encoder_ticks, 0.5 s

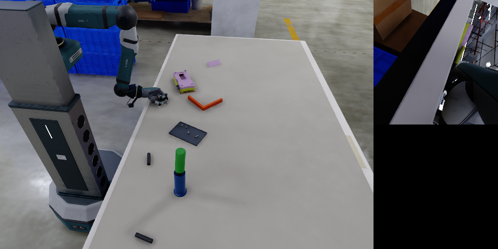R joints 77 84 114 -95 -73, 140 -481 765, -40 -85 -35, 89 -46 9, 0, tips 17 38 105, 19 53 108, 6 44 65. Torso joints 710. Base. Camera -902 -732 1551, 74 10 -66, 14 -99 0
2928,3004,3348,968,1216,0,17,38,105,19,53,108,6,44,65,710,0,0,2048

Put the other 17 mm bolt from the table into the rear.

2929,2957,3391,985,1244,0,18,40,105,20,49,106,6,44,65,710,0,0,2048
